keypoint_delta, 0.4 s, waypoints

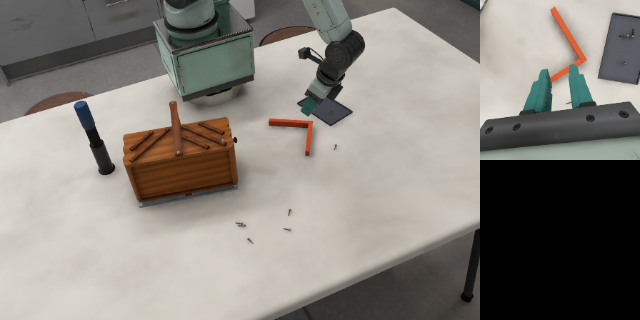R 131 797 995, -31 92 24, 55 -3 83, 28. Camera 920, -5 70 71, 100 8 0

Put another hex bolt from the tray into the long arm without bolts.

R568540576457472449412474465
